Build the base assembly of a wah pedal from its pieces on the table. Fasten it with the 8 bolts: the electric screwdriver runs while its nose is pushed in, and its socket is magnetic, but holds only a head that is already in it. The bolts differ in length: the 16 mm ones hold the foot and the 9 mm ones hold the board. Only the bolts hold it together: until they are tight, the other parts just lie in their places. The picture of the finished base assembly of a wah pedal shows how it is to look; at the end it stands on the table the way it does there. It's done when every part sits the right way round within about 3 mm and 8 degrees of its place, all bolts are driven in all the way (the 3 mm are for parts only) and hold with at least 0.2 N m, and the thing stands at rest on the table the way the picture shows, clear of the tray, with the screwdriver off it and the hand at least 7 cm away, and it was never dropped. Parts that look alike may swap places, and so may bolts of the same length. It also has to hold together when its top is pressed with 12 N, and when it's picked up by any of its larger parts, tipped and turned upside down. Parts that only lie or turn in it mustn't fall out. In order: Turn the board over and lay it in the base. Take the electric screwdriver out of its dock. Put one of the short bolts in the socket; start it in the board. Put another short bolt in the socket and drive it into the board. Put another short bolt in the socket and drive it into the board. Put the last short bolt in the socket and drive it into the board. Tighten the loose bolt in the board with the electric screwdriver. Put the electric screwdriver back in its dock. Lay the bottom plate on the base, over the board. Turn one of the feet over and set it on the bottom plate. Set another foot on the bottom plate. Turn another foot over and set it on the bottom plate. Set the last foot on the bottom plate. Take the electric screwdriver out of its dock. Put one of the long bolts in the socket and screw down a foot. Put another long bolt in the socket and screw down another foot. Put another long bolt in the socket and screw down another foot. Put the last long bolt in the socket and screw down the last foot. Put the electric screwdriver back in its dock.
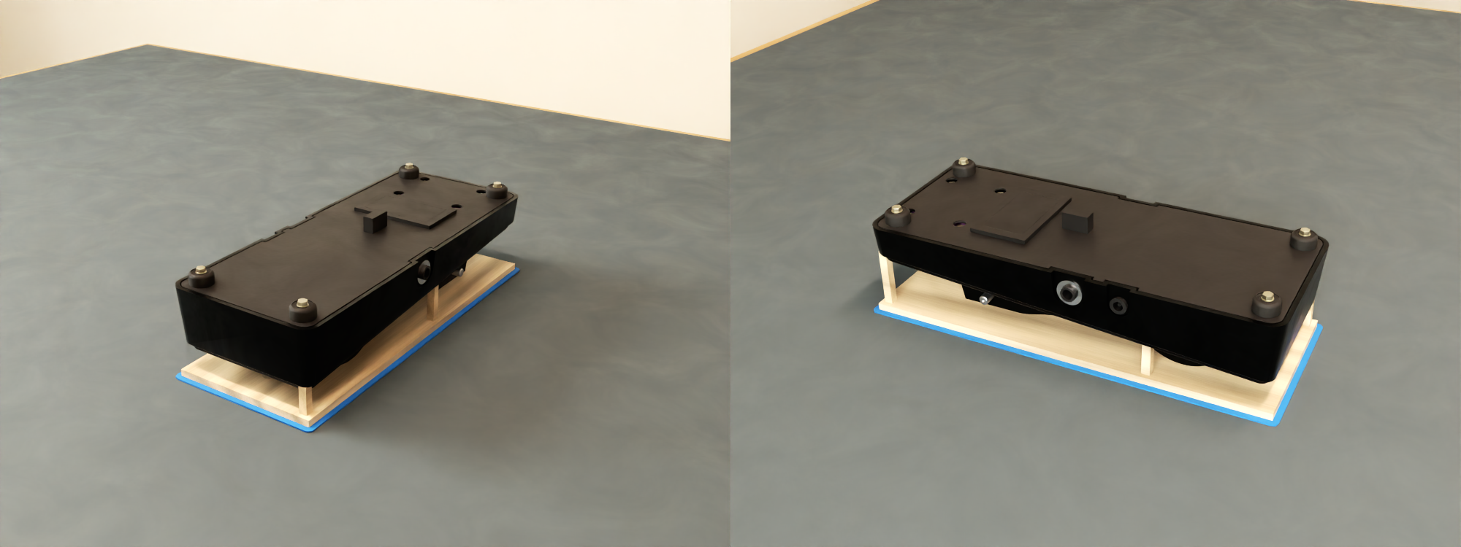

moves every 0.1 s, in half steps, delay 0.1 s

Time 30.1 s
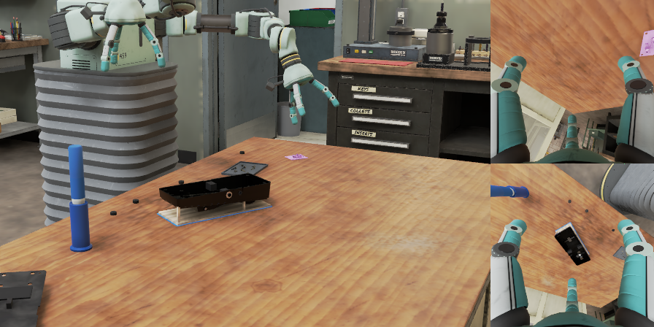C515 R430548672500600500547500588142t500418647i571541647m429541647e453510733 L548598782531591474438540568142t500582647i571459647m429459647e514537866

L448494592523460542500e498490520
L449490582521466538500
L454484570519470532500e499488514
L459486559518476528500
L464486547516482521500e499498506
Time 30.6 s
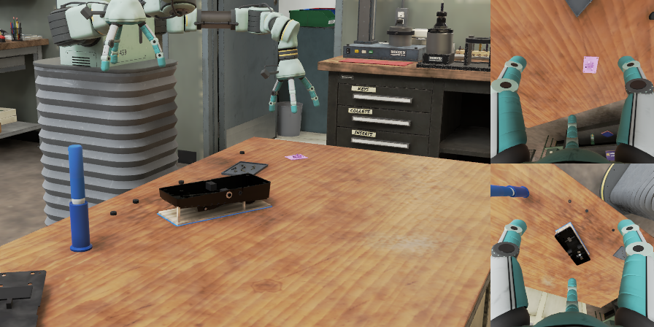C515 R430548672500600500547500588142t500418647i571541647m429541647e454510733 L538597800508599493415511552142t500582647i571459647m429459647e513534872

L473484538513486517500
L480488528509490511500
L487490517505494506500e500502498
hold
hold
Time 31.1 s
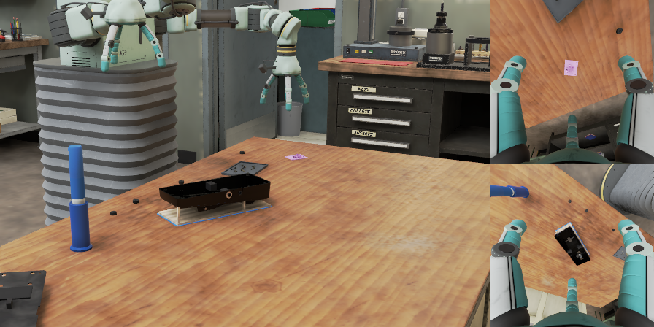C515 R430548672500600500547500588142t500418647i571541647m429541647e454510733 L533595806500600500411500546142t500582647i571459647m429459647e513533874

hold
L498496500
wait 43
R496496500
R486492499498500502500
R470482497495502508500
